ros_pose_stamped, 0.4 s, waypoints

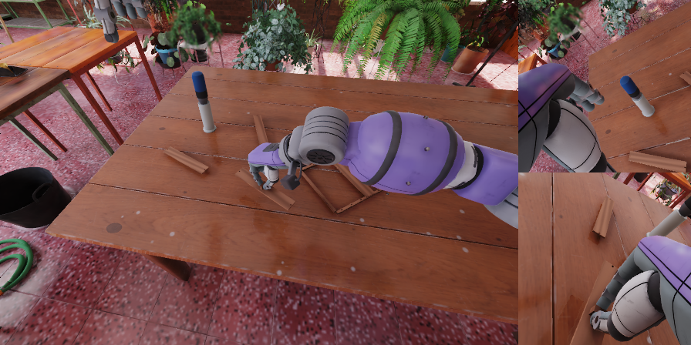R 481 -43 81, 1 0 -100, 71 71 0, 0, tips 16 38 124, 16 56 125, 7 45 63, -10 43 55. L 561 158 398, 0 0 -100, -100 0 0, 96, tips 15 12 123, 21 -106 124, 4 -106 125, -13 -107 122. Base. Head -5 50. Camera 181 -7 482, 64 -5 -77, -8 -100 0
right_pose: {position: {x: 0.4813, y: -0.0426, z: 0.0811}, orientation: {x: 0.384, y: 0.923, z: 0.001, w: 0.003}}
right_gripper: {position: 0.0000}
right_thumb: {thumb_x: 0.0157, thumb_y: 0.0379, thumb_z: 0.1237}
right_index: {index_x: 0.0162, index_y: 0.0558, index_z: 0.1245}
right_middle: {middle_x: 0.0068, middle_y: 0.0452, middle_z: 0.0628}
right_ring: {ring_x: -0.0100, ring_y: 0.0429, ring_z: 0.0554}
left_pose: {position: {x: 0.5611, y: 0.1579, z: 0.3976}, orientation: {x: -0.707, y: 0.707, z: -0.001, w: 0.000}}
left_gripper: {position: 0.0960}
left_thumb: {thumb_x: 0.0150, thumb_y: 0.0120, thumb_z: 0.1231}
left_index: {index_x: 0.0211, index_y: -0.1057, index_z: 0.1242}
left_middle: {middle_x: 0.0040, middle_y: -0.1062, middle_z: 0.1253}
left_ring: {ring_x: -0.0125, ring_y: -0.1069, ring_z: 0.1215}
base: {forward: 0.0000, left: 0.0000, turn_left: 0.000}
head: {pan: -0.084, tilt: 0.873}

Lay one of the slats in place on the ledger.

right_pose: {position: {x: 0.5750, y: -0.1487, z: 0.0911}, orientation: {x: 0.442, y: 0.897, z: 0.000, w: 0.002}}
right_thumb: {thumb_x: 0.0165, thumb_y: 0.0461, thumb_z: 0.1212}
right_index: {index_x: 0.0177, index_y: 0.0462, index_z: 0.1208}
left_pose: {position: {x: 0.5612, y: 0.1583, z: 0.3975}, orientation: {x: -0.707, y: 0.707, z: -0.001, w: 0.000}}
base: {forward: -0.0001, left: -0.0002, turn_left: 0.000}
head: {pan: -0.086, tilt: 0.872}
